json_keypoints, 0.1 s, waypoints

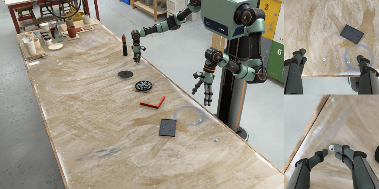R 414 -600 40, -4 -3 -100, 76 64 -5, 16, tips 0 -17 145, 12 16 146, -12 16 147. L 503 358 257, 36 10 -93, -14 -98 -16, 126, tips 0 75 145, 12 -74 147, -12 -74 147. Base. Camera 1275 1287 1108, -35 -75 -57, -89 46 -6
{"right": {"points": [419.2, -596.2, 159.8, 400.4, -611.6, 40.9, 427.9, -588.4, 39.0], "thumb": [0.0, -17.3, 145.5], "index": [11.5, 15.7, 146.5], "middle": [-11.5, 15.8, 146.8]}, "left": {"points": [459.7, 345.9, 368.5, 492.4, 286.9, 245.3, 513.0, 429.6, 269.1], "thumb": [0.0, 75.1, 145.5], "index": [11.5, -74.1, 146.5], "middle": [-11.5, -74.1, 146.5]}, "base": [0.0, 0.0, 0.000]}

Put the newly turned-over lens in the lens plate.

{"right": {"points": [419.0, -596.2, 158.1, 400.1, -611.7, 39.2, 427.9, -588.3, 37.3], "thumb": [0.0, -17.5, 145.5], "index": [11.5, 16.2, 146.5], "middle": [-11.5, 15.8, 146.7]}, "left": {"points": [459.9, 346.7, 368.0, 492.3, 287.6, 244.7, 512.4, 430.4, 268.1]}, "base": [0.3, 0.5, 0.000]}
